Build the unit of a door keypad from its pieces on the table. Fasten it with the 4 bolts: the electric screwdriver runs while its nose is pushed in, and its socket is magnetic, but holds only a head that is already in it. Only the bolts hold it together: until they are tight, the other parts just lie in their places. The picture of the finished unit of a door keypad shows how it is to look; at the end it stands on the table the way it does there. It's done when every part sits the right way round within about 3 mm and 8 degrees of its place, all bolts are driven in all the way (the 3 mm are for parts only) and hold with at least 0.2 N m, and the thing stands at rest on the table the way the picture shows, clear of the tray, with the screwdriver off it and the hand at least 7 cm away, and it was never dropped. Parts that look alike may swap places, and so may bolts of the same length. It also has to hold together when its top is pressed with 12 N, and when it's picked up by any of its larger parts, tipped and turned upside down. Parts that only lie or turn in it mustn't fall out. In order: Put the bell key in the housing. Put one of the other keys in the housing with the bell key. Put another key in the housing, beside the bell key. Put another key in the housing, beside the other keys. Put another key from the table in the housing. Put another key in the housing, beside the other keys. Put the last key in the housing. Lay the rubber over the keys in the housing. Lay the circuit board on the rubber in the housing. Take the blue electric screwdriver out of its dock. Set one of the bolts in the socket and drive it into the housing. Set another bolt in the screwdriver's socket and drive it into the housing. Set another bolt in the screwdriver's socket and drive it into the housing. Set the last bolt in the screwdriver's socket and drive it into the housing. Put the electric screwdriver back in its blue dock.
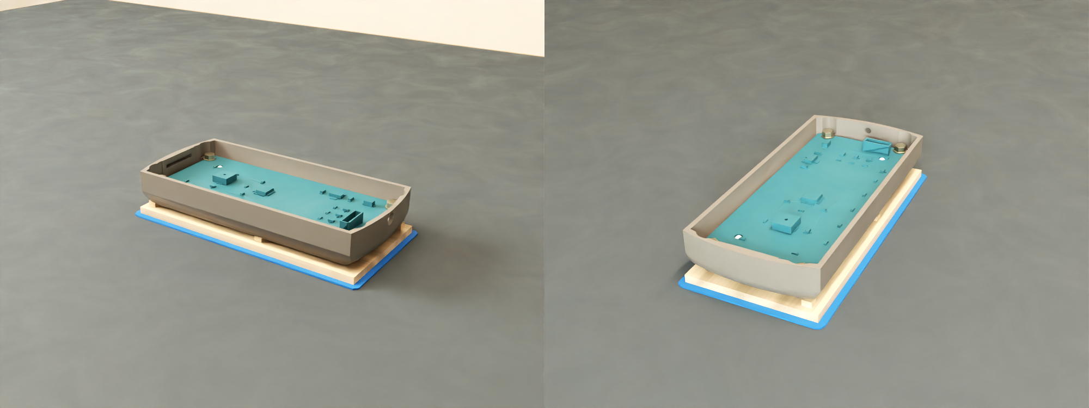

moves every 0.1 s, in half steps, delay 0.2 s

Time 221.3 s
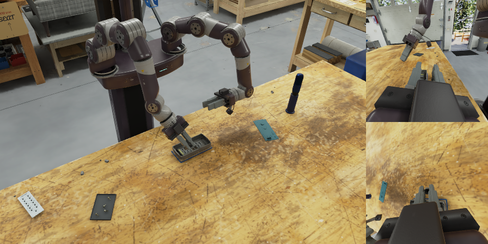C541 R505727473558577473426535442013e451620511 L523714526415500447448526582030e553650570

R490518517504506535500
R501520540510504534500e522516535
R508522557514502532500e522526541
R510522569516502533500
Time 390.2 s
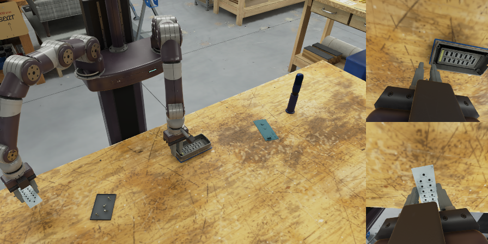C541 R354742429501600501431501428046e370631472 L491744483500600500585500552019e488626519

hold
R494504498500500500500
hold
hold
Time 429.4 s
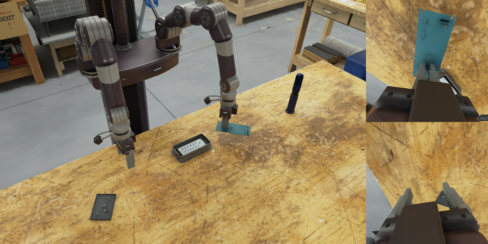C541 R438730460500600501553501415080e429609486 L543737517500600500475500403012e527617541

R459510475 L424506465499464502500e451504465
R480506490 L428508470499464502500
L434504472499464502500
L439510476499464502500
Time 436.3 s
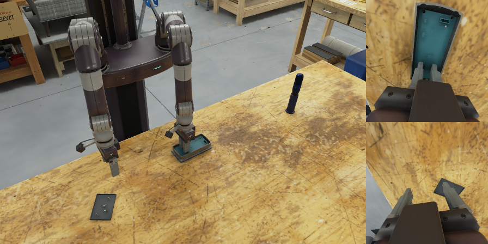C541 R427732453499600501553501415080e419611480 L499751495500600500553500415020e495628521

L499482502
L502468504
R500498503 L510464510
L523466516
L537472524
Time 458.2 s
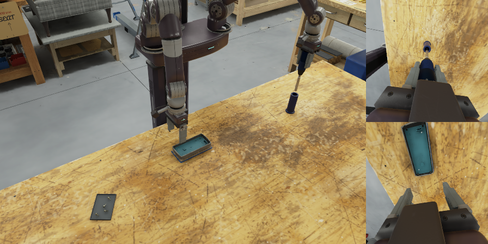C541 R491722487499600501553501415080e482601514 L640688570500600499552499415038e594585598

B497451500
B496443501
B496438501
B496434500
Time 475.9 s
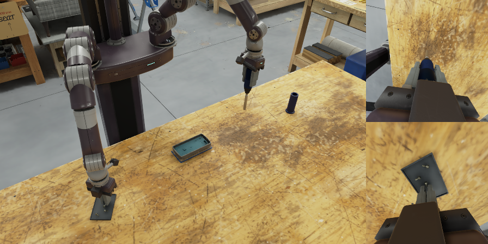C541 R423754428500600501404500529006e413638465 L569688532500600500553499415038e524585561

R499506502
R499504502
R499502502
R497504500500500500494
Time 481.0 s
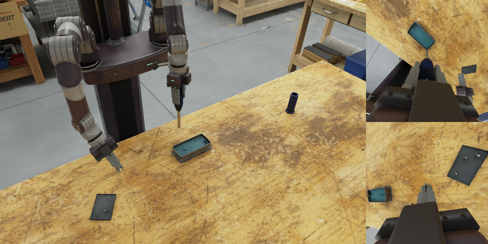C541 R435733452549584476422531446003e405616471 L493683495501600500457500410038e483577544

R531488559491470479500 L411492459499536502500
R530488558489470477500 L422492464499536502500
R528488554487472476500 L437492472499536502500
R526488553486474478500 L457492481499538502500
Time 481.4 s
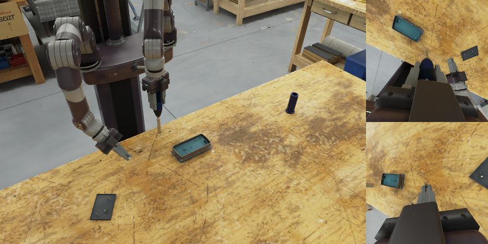C541 R444730465567573486444537426003e404619470 L471681484500600500434500425038e473581539

R526486553485476477500 L474494489499534502500
R524488552483478476500 L489496495499520502500
R523488551481480474500 L497496500
R518490550480482473500
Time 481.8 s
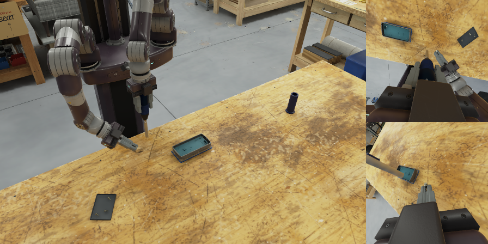C541 R449728475579561493464537414003e403625470 L461680479500600500418500443038e468584536

R516490546478486472500
R514490539475490473500
R513490534474492474500
R510490527473496476500
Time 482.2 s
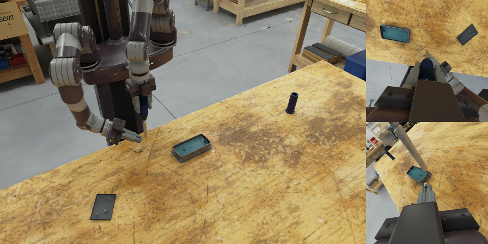C541 R454726486591542497485528405003e402635470 L460680478499600500415499448038e468584536

R508492520473500476500
R512494514474504479500
R517496510477506484500
R525500506487504491500
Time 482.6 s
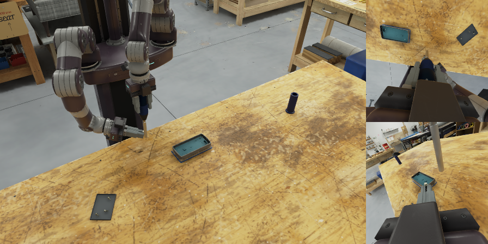C541 R456724491597526495492512401003e401646471 L460680478499600500415499448038e468584536

R528502505
R519502504
hold
hold
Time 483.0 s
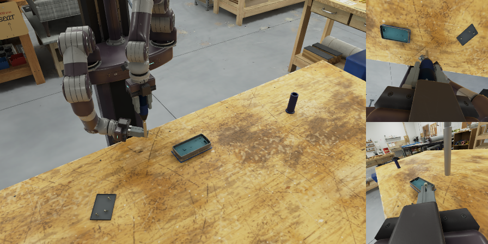C541 R461724492598515490490501401003e408652473 L460680478499600500415499448038e468584536

hold
hold
hold
hold
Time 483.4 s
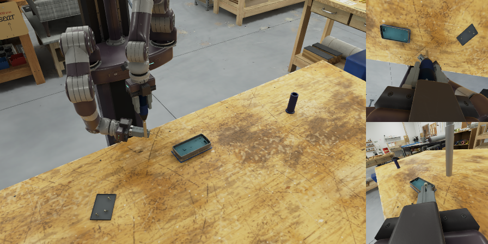C541 R462724492598515490490501401003e409652473 L460680478499600500415499448038e468584536

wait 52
R499498494
R497496483
R495494472
R496494468
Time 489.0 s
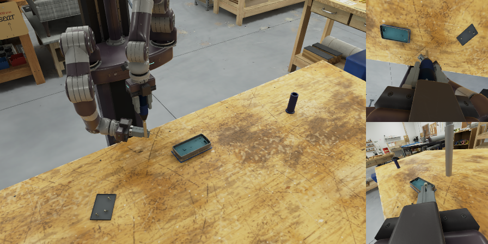C541 R462724492598515490490501401003e409652473 L460680478499600500415499448038e468584536

R498496469
R497496476
R498496486
R499496494
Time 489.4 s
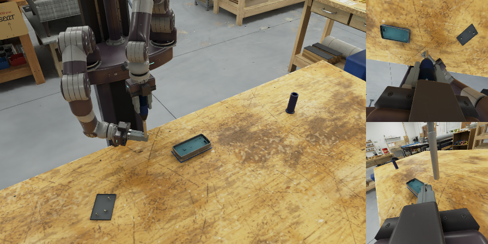C541 R461723485598515490490501401003e406650472 L460680478499600500415499448038e468584536

hold
hold
hold
hold
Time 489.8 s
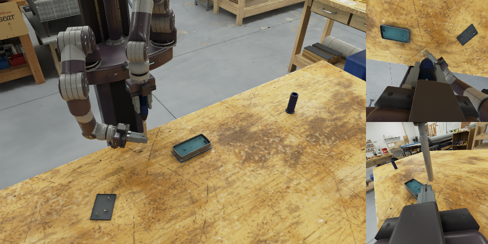C541 R461723482598515490490501401003e405649471 L460680478499600500415499448038e468584536

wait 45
R500496497
R498496489
R499496484
R498496486
R499496492
hold
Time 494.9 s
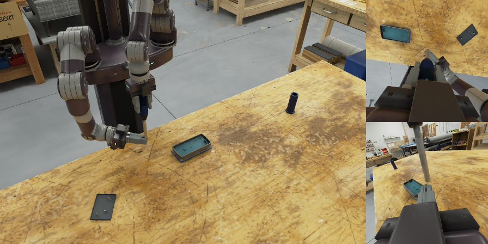C541 R460723481598515490490501401003e404648471 L460680478499600500415499448038e468584536

R500496503
hold
hold
hold
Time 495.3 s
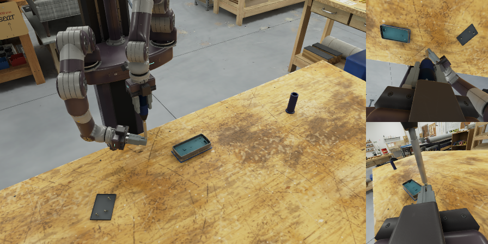C541 R460722479598515490490501401003e404647470 L460680478499600500415499448038e468584536

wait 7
R500496503
R502494501
R502490501
R500486503
R499486504
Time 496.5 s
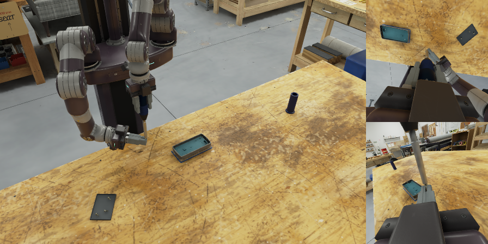C541 R460722479598515490490501401003e404647470 L460680478499600500415499448038e468584536

R500484503
R500484503
R500484503
hold
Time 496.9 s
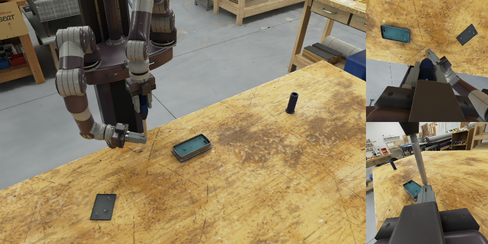C541 R460720479598516490489501401003e404644470 L460679478500600500415499448038e468584536

hold
R500500503
R500510503
R500508503
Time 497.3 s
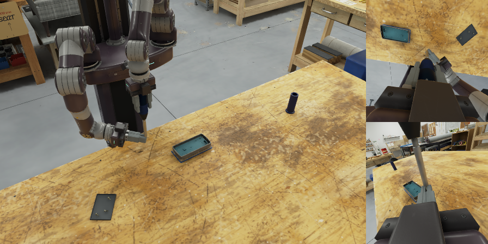C541 R460719479598515490489501401003e404643470 L460679478499600500415499447037e468584536

R499504502
hold
R500500503
hold
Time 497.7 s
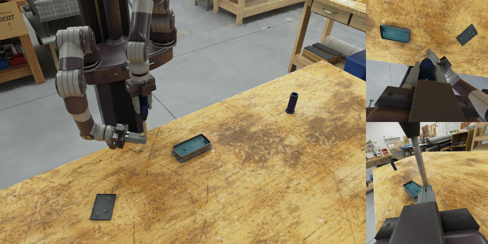C541 R460720479598514490490501401003e404645470 L460681478499600499415499448037e468584536

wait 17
R500500503500502500514
R500500503500502500513
hold
hold
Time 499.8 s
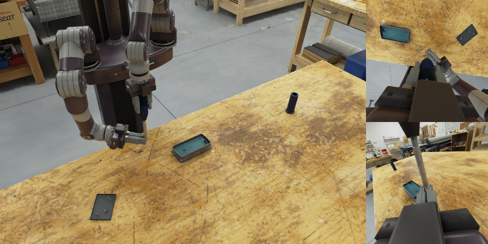C541 R460720479598514489489501401007e404645470 L460681478499600499415499448037e468584536

R494498501
R477496498
R466494496505498503500
R474496496517498510500
R488500496528500515500
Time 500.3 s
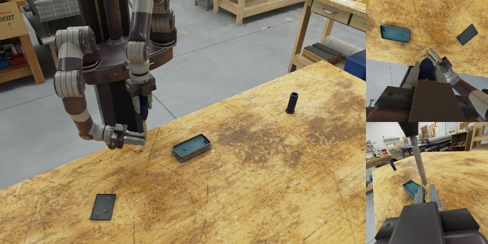C541 R458720478598514489489501401016e401645470 L460680478499600500415499448037e468584536

R496504492532502518500
R497504488532504518510 L507498507
R494502481529506518500 L520504517
R493504475530510519500 L536516526
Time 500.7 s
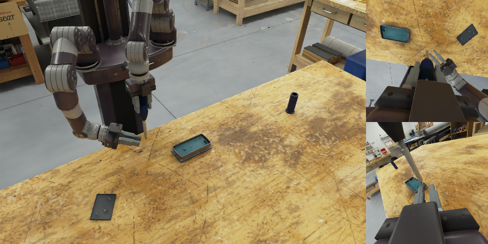C541 R454721476596525492488518402016e397639469 L460680478499600500415499448037e468584536

R493506473528514520500 L552534537501500498500
R491506471528516520500 L563550545
R489506467526516519500 L568560549
R487504466524518517500 L567564548
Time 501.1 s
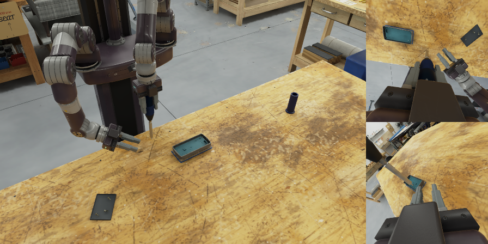C541 R452722471591540492477536410026e399631469 L467685483500600500415499448037e471583537

R487504466523522516500 L563564545
R486504465523524516500 L557558541
R484506464521526515500 L541546529
R482508463521526515500 L522534518
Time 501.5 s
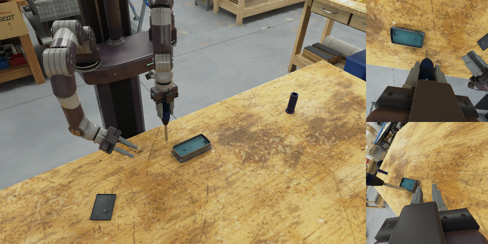C541 R449724463584553489459548423026e400624469 L481700492500600500415500448037e479586534

R481506462520526514500 L509516509
R480506459518528513500 L502502504498500499500
R480506459518530513500
R479506460516532512500
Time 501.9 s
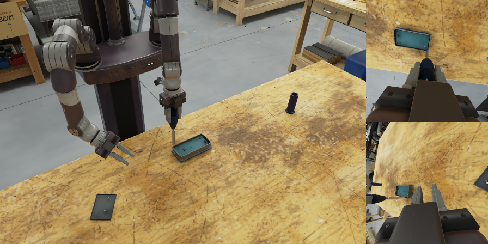C541 R446725455575564483441554441026e401620469 L487708496500600500415500448037e483590532

R479504460515532510500
R478504459513532509500
R476504461512532511500
R474506467512534511500
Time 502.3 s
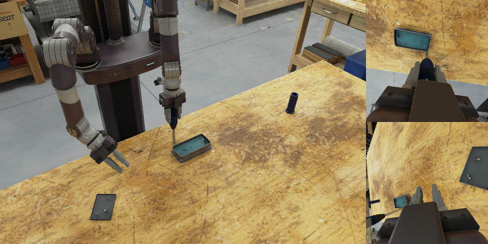C541 R441727446565572476425555464026e402617469 L487708496500600500415500448037e483590532

R471506475511534508500
R470506481510534507500
R467508484509534509500
R466508486509536509500
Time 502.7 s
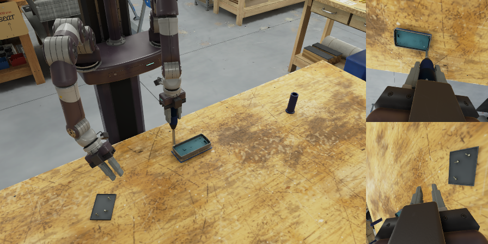C541 R435729438553579468415552489026e403615470 L487708496500600500415500448037e483590532

R465506490508536506500
R466506493508534506500
R466508496509534509500
R466508496510534510500
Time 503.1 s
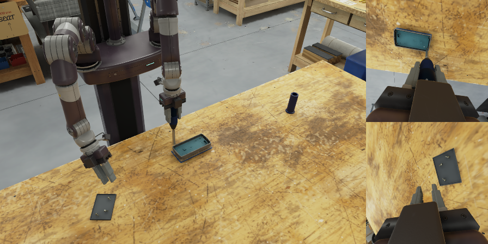C541 R428731434540584462413548515026e403615470 L487708496500600500415500448037e483590532

R470506491511534508500
R472506485513534507500
R474508484514534508500
R479508485514532508500
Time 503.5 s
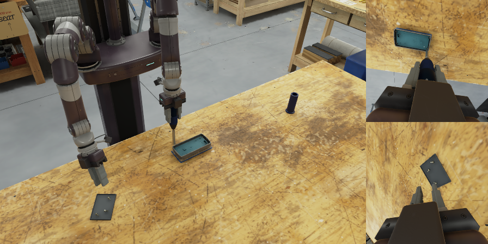C541 R422733433527588461417542537026e404614471 L487708496500600500415500448037e483590532

R487510488515532506500
R491510491516532504500
R500510490516532504500
R507512490519532504500
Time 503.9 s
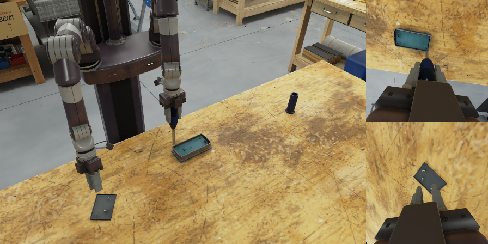C541 R416736429512594467429532563026e406615470 L487708496500600500415500448037e483590532

R513512489516530504500
R514514488514532508500
R516516484514532508500
R520520485515532506500
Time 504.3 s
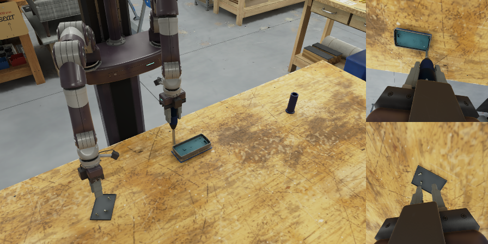C541 R417738427504597477444521580026e410620469 L487708496500600500415500448037e483590532

R526524484516532502500
R528524485517530497500
R529526487516530492500
R527528490514526488500
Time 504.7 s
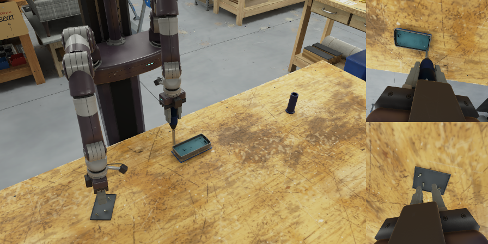C541 R421743423494599489464508593026e415629467 L487708496500600500415500448037e483590532

R518530496507516490500
R510526497501506496500
R504514501
hold
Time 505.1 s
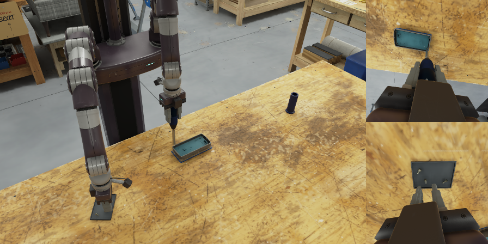C541 R427750420499600502485498599026e415642466 L487708496500600500415500448037e483590532

hold
R499496502
hold
hold
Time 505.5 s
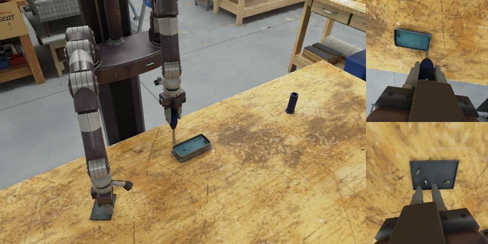C541 R428752420500600502486498599026e415644466 L487708496500600500415500448037e483590532

hold
hold
hold
hold
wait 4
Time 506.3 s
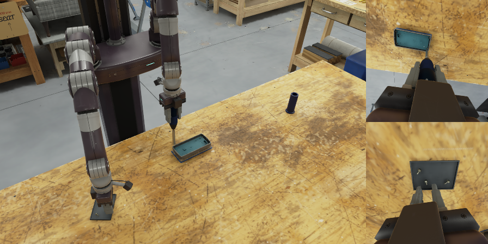C541 R428752420500600501486499599026e415644466 L487708496500600500415500448037e483590532

hold
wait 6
L502500501
L504508501
L506514499
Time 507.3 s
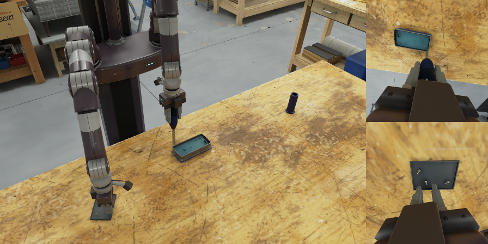C541 R428752420500600501486499599026e415644466 L487708496500600500415500448037e483590532

L503514500
L500510503
hold
hold
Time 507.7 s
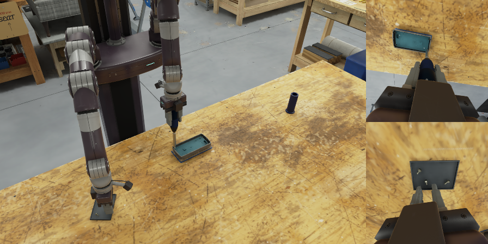C541 R428752420500600501486499599026e415644466 L488711495500600500415500448037e483593530

hold
hold
hold
hold
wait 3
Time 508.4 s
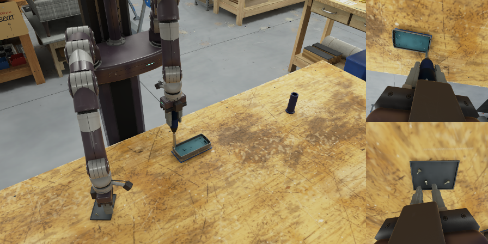C541 R428752420500600501486499599026e415644466 L488712496500600500415500448037e483593530

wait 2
L502498501
L502500501
L500502503
L500504503
L500506503
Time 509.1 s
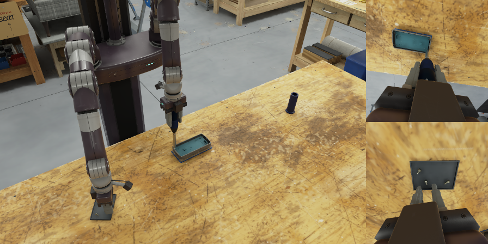C541 R428752420500600501486499599026e415644466 L488712496500600500415500448037e483594529

L500506503
L500504503
hold
L499498502
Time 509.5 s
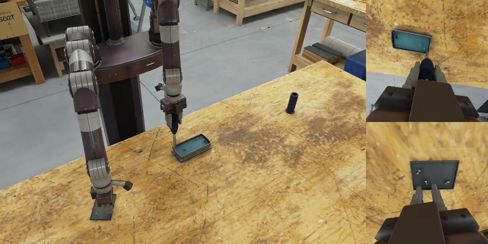C541 R428752420500600501486499599026e415644466 L488714496500600500415500448037e483595528

L500496503
hold
hold
hold
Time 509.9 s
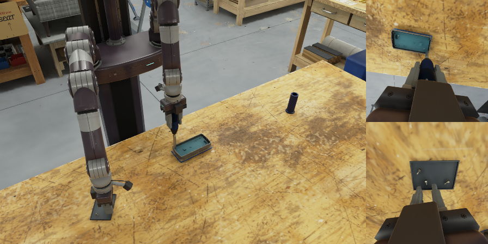C541 R428752420500600501486499599026e415644466 L488715496501600500415500448037e483595528

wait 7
L499500502
L499508502
L500514503
L500514503
hold
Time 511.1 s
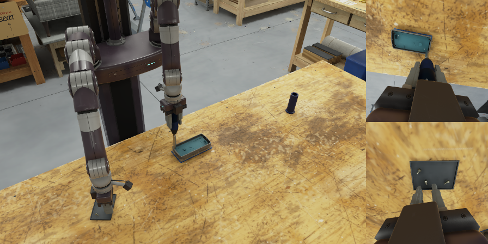C541 R428752420500600501486499599026e415644466 L488715496501600500415501448037e483596528

L500512503
hold
hold
hold
